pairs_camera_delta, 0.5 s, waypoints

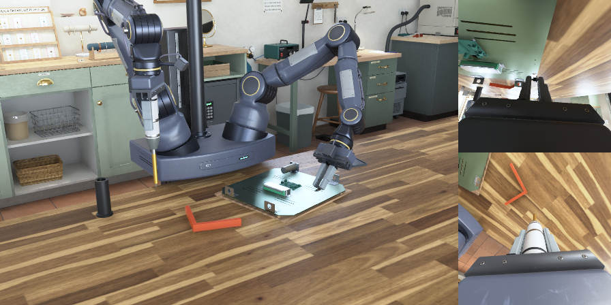R -189 -72 1237, 3 95 31, -16 31 -94, 35. L 264 92 1476, -49 84 -24, 70 21 -69, 13. Base. Camera 614, -2 -95 -31

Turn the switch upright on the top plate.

R: position x=-38 y=-5 z=-1 rotation rx=-0.3 ry=+2.1 rz=+1.3 grip=-35 | L: position x=+2 y=+24 z=+7 rotation rx=-2.6 ry=-0.6 rz=+2.4 grip=-3 | base forward=+0 left=+0 turn_left=+0.0
